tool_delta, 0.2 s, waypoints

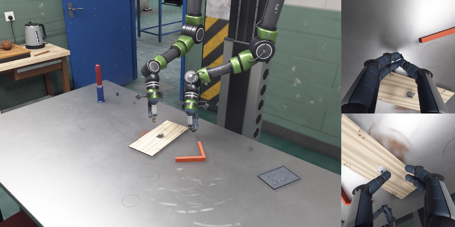R -73 745 1396, 0 100 0, -19 0 98, 30, tips 0 -24 146, 12 23 146, -12 23 146. L 121 780 1356, 12 99 -5, -30 -1 -95, 0, tips 0 4 144, 12 -4 146, -12 -4 145. Base. Camera 836, 1 46 89, 100 -2 0

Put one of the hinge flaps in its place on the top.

R500500500500500500501t500499500i500501500m500500500 L474489495503501543500t500495497i500506497m500504498
